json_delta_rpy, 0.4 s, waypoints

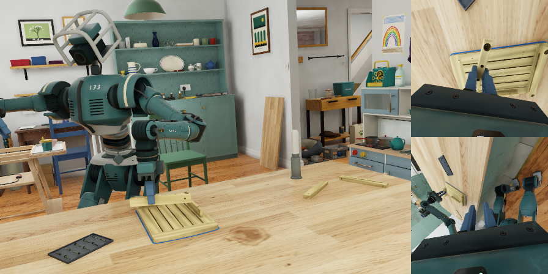R 375 -173 293, 1 64 -76, -28 -73 -62, 18. L 444 482 99, 0 0 -100, -93 -37 0, 12. Base. Camera 1344 1057 447, -91 -39 -16, -38 92 -8

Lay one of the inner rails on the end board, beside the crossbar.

{"right": {"position": {"x": 0.0, "y": 0.0, "z": -0.1}}, "left": {"position": {"x": -14.2, "y": 43.7, "z": -20.8}, "rotation": {"roll": 0.2, "pitch": 0.3, "yaw": 19.0}, "grip": 0.00}, "base": {"forward": -0.1, "left": 0.1, "turn_left": 0.0}}
